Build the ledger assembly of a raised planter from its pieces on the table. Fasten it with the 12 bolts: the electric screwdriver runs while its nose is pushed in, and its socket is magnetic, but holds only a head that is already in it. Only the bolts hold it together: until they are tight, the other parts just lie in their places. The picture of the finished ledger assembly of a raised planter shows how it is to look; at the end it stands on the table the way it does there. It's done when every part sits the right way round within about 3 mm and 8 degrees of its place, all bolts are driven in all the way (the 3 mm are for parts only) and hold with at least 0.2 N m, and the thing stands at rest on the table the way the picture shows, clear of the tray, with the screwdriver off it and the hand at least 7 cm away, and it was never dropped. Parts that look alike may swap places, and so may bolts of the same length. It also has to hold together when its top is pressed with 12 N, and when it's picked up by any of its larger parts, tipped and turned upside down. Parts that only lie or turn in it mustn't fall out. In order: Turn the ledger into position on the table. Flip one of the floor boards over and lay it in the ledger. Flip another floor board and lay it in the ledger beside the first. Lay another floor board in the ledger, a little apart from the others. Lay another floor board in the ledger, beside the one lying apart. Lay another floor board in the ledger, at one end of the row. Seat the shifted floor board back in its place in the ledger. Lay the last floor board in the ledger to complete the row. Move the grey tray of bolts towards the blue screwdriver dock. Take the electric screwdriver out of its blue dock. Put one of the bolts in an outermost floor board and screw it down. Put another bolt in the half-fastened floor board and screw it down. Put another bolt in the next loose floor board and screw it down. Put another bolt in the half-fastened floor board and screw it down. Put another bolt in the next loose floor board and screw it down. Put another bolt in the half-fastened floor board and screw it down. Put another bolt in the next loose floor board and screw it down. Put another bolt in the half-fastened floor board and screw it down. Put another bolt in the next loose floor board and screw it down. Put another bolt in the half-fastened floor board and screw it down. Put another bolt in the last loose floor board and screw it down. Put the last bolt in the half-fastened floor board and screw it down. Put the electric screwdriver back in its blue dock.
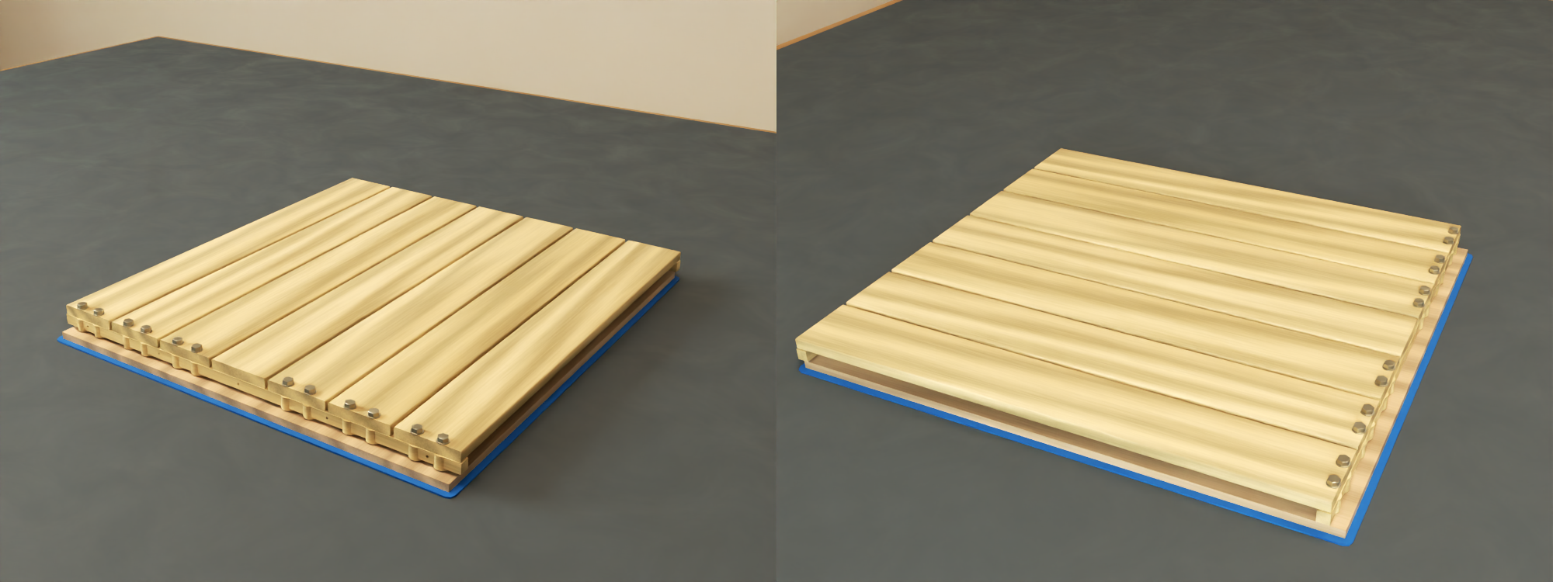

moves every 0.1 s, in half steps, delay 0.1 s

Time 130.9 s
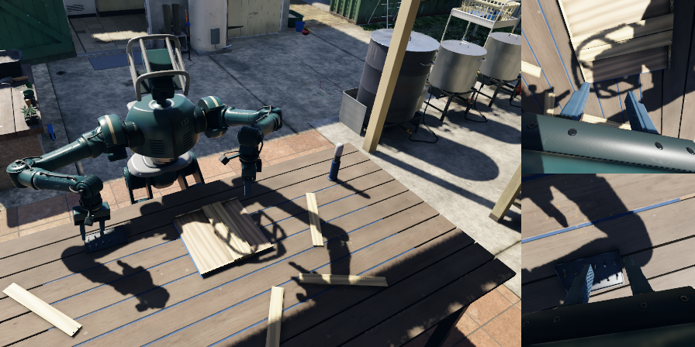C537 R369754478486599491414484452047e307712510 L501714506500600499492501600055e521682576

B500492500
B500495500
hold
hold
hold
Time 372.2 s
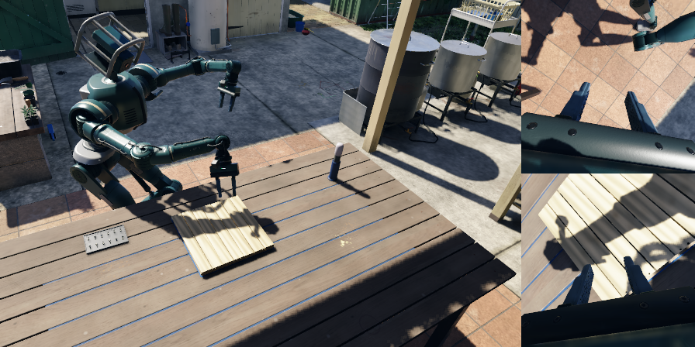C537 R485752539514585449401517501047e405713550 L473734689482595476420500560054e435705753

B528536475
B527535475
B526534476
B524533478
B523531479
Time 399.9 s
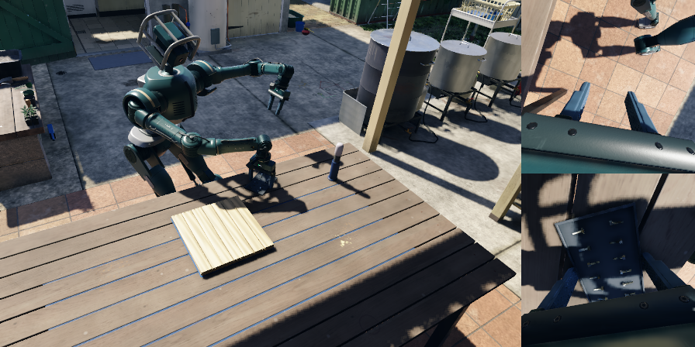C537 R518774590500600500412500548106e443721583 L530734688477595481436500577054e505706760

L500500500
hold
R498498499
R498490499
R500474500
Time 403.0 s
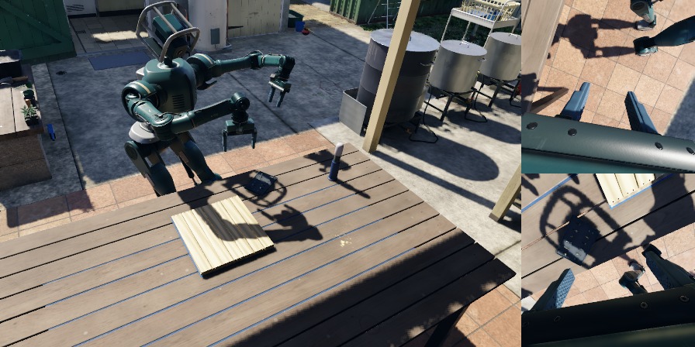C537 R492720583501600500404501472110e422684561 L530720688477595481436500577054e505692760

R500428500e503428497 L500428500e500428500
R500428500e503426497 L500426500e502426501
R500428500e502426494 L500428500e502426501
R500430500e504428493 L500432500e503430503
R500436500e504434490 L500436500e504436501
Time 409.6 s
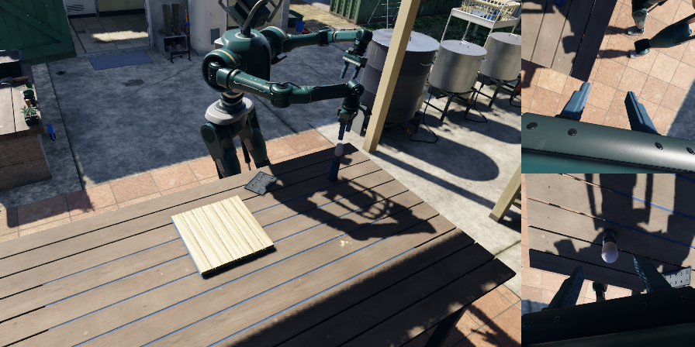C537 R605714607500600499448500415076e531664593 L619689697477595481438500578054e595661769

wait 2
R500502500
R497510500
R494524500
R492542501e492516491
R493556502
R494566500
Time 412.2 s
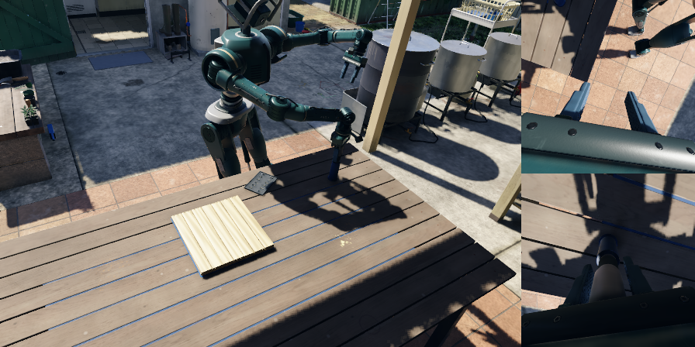C537 R604745607500600500448500415046e530679595 L619689697477595481438500578054e595660769

R498508499
R500508500
R500500500
hold
hold
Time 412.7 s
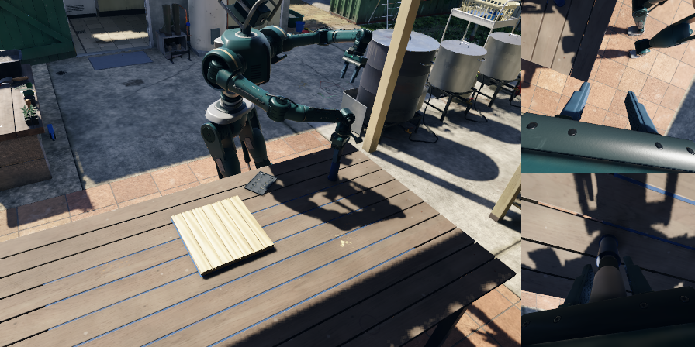C537 R604746607500600500448500415046e530680596 L619689697477595481438500578054e595660769

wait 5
R500500500500500500486
hold
hold
hold
R500500500500500500490
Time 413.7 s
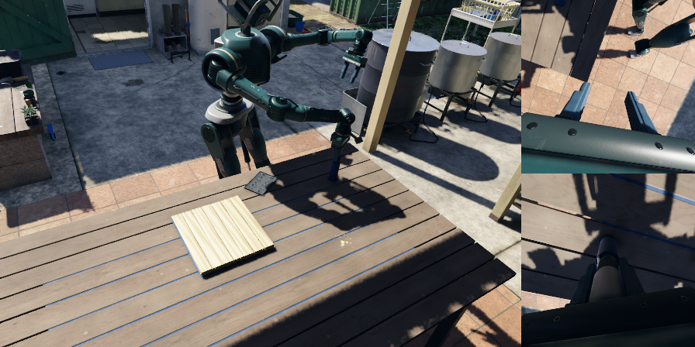C537 R604746607500600500448500415034e530680595 L619689697477595481438500578054e595660769

R500500500500500500490
R500500500500500500490
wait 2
R500494500
R500488500
R500474500
R500460500
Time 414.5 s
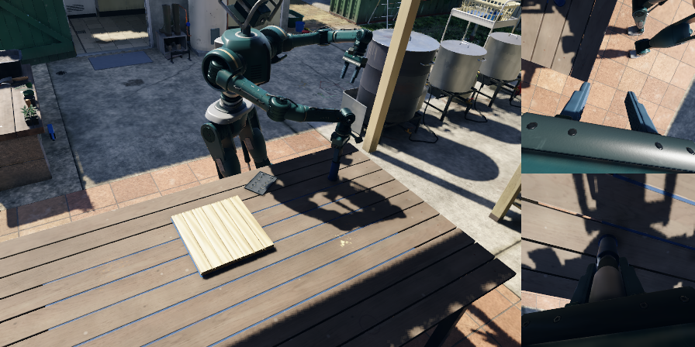C537 R604746607500600500448500415034e530680595 L619689697477595481438500578054e595660769

R502444501
R502432501
R502420501
R500410500
R499414502
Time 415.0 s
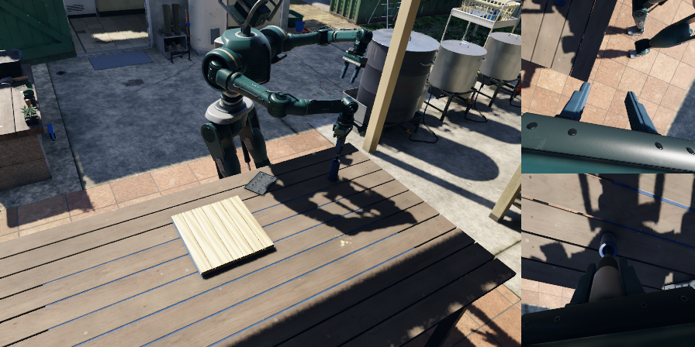C537 R604731607500600500448500415034e529673593 L619689697477595481438500578054e595660769

R498422499e500456494
R500442500
R500460500
R500480503
R500492500
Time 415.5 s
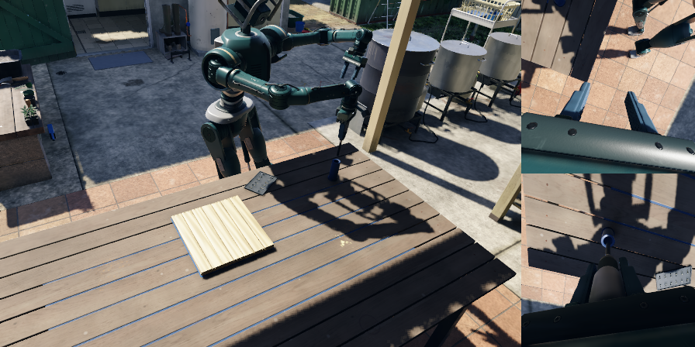C537 R604714607500600500447500415034e530664592 L619689697477595481438500578054e595660769

hold
hold
hold
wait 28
B500497499
B500494497
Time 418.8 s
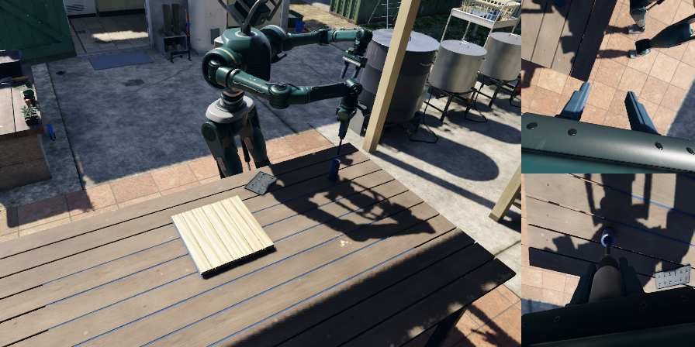C537 R604713607500600500447500415034e529664591 L619689697477595481438500578054e595660769

B499491494
B499488492
B499484491
B499481489
B498478487
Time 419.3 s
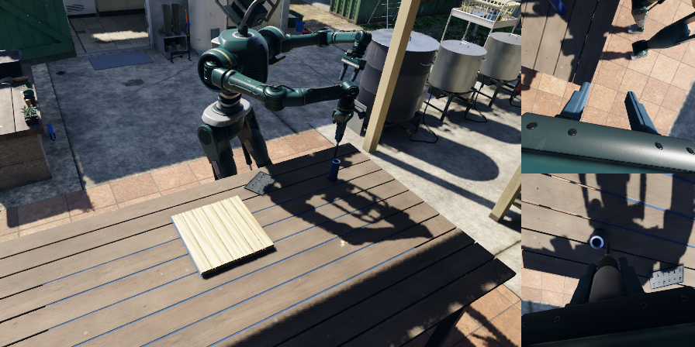C537 R598713599500600500445500416034e525664587 L615689689476595482440500580054e594660763

B498476485
B498473484
B498471483
B497468482
B497466481
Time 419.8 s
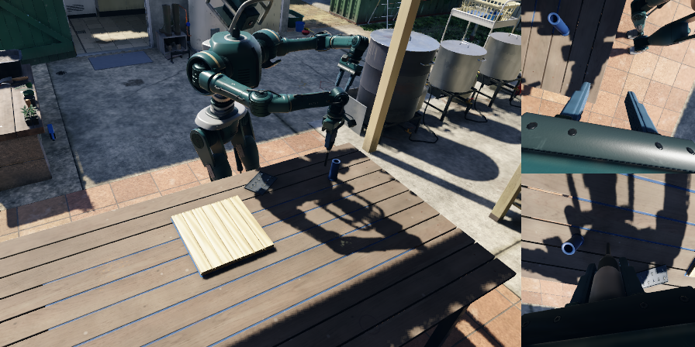C537 R584713582500600500441500419034e511664574 L607689671475595483444500583054e590660746

B497465479
B497464478
B497462477
B497460477
B497459476
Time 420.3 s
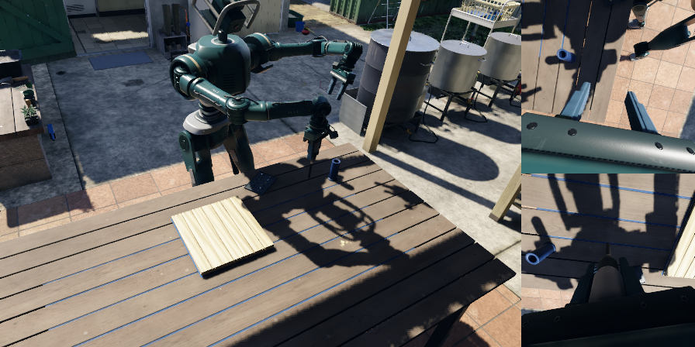C537 R561713557500600500434500425034e486664554 L591689644474595485452500588054e580660718

B497460476
B496459476
B496459476
B496459476
B497459476
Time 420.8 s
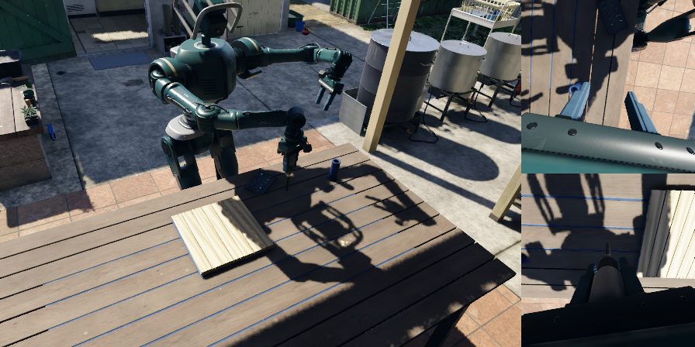C537 R536713534500600500428500431034e461664538 L574689618473595488460500591054e569660693

B497460476
B497461477
B497463478
B497465479
B497466480
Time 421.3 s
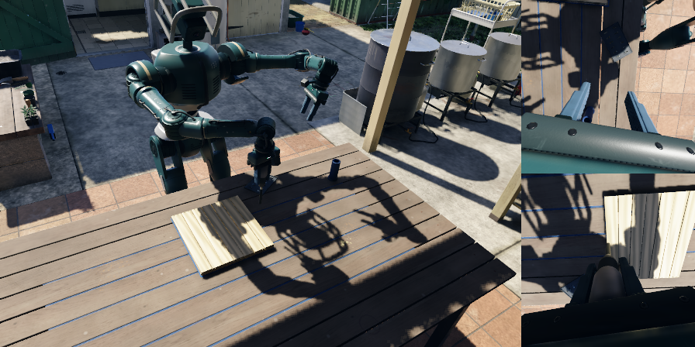C537 R511713514500600500422500437034e436664525 L555689595472595490467500594054e557660671

B497468481
B498471483
B498473484
B498475486
B498478487
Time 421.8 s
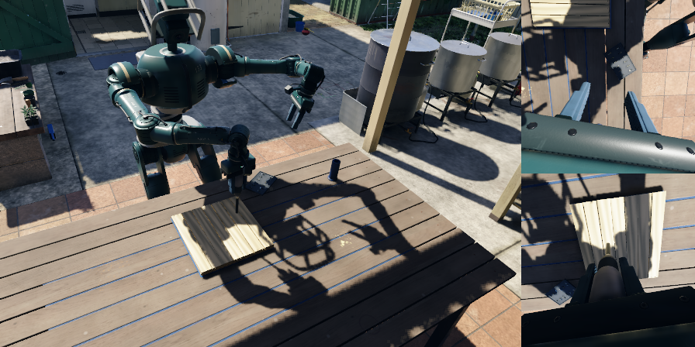C537 R491713501500600500419500442034e417664516 L540689579471595492473500596054e546660654

B499481489
B499484491
R502498501 B499488493
B499491494
B500494496
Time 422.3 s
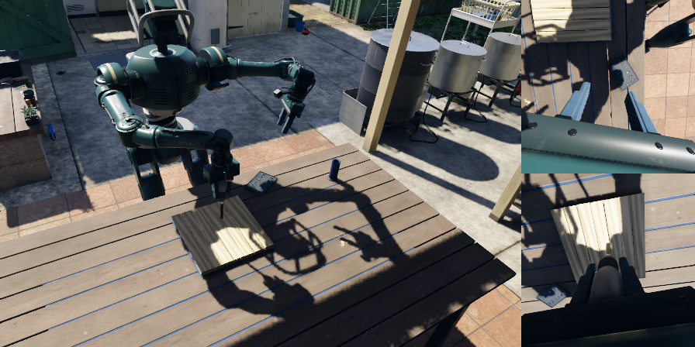C537 R480713495500600500417500445034e407664512 L532689571471595493476500597054e540660646

hold
hold
hold
hold
hold
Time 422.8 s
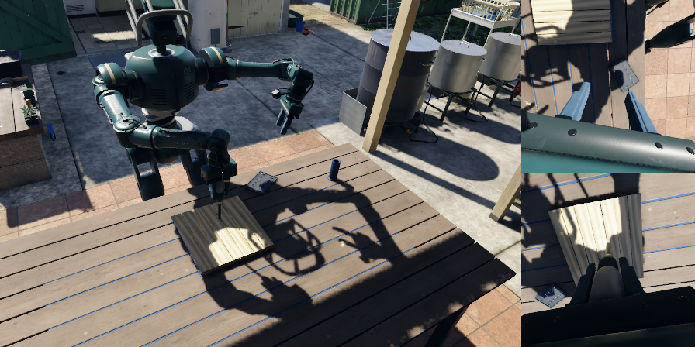C537 R479713494500600500417500445034e406664512 L531689570471595493476500597054e540660645

hold
hold
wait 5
R495498503 L501506496498502496500
R483498507 L506516490495506490492
R466502515500502500500 L507536482490512481500
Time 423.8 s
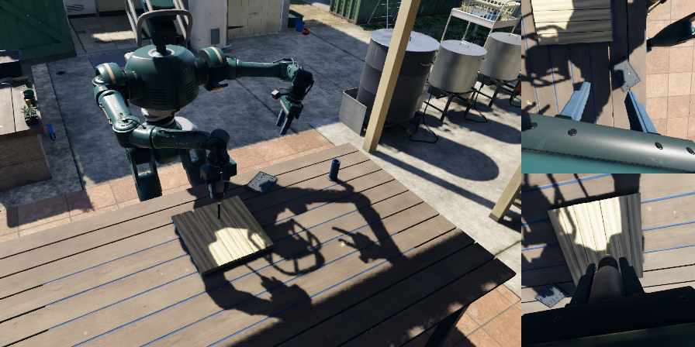C537 R479713495500600500417500445034e405664511 L531690570473596492478502597054e540660645

R449504522 L508554475487518470487
R434508530500504500500 L505572473483522459500
R422510535 L501584474481526452494
R412516540502504501500 L492592485482528450500
R411518542502504501500e411514481 L484594497485526453495
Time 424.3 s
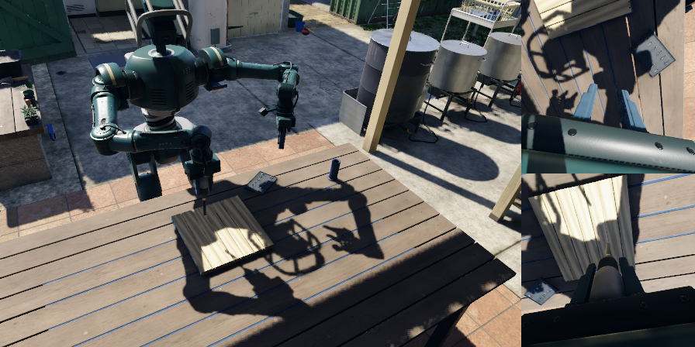C537 R461716503500600499415500447034e385669504 L532709563506598480503520598034e540665648

R412522540500504500500 L477590509488524455500
R413526539500504500500 L470586516491522458496
R415532537502504501500 L463582524494518461500
R416534536502504501500 L459580528496516462497
R426532531502504501500 L458574533496516465500e495536488
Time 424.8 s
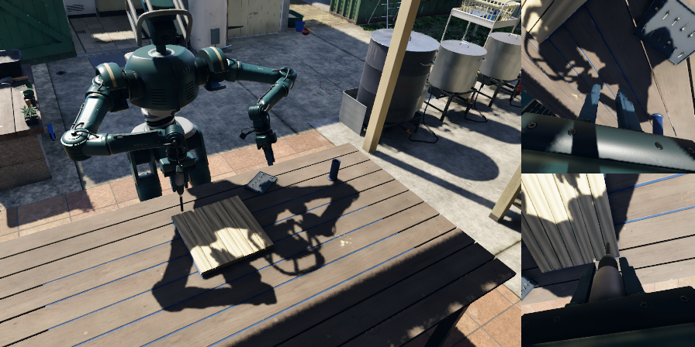C537 R440722512501600499413500450034e367672502 L525730567534589470527521594022e539671651

R438528528e439508506 L457572537499514467500
R452524522500502500500 L453572539501512469500
R468514515500502500500 L452570540501510469500
R483508507 L450570542501510472500
L452568543501510472503
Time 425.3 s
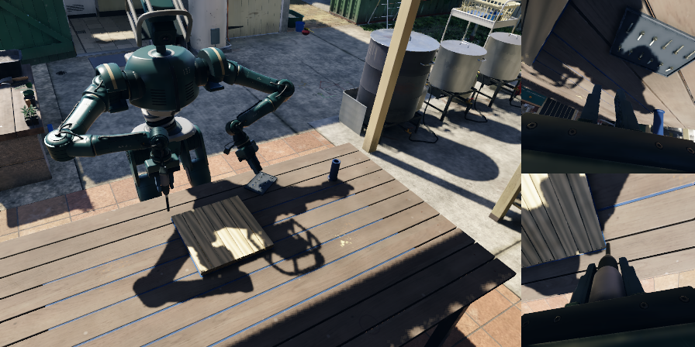C537 R427728518501600499412500452034e353675503 L512749577554577465542511590022e537684645

L456560541501508474500
L460552537503508479497
L469538526502506486500
L479526519501504490500
L488514511
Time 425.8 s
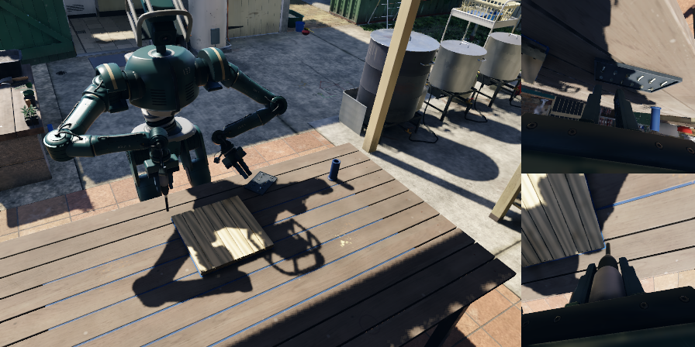C537 R427729518500600499412500452034e353675504 L502763586565566462550502587020e530699639

L496504505500500497500
hold
L500500500
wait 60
L503502500
L507506498500500500497
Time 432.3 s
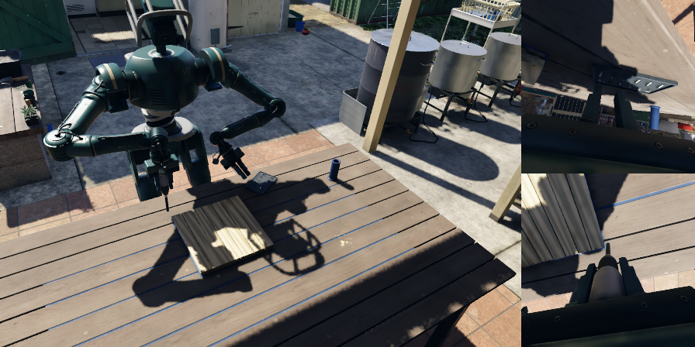C537 R427729518501600499412500452034e353675504 L501764587566565461550501587020e529702638

L514510496500500500507
L518514494502500501504
L524518494
L527520494500502500500
L525520493
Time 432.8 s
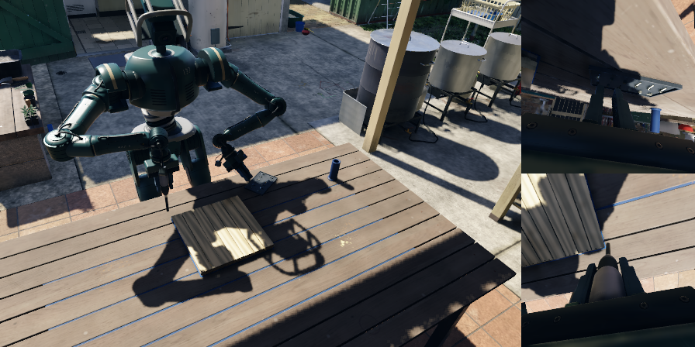C537 R427729518501600499412500452034e353675504 L506767586566565462550500587014e530700640

L518518494
L512514495
L507510498
L503506500
hold
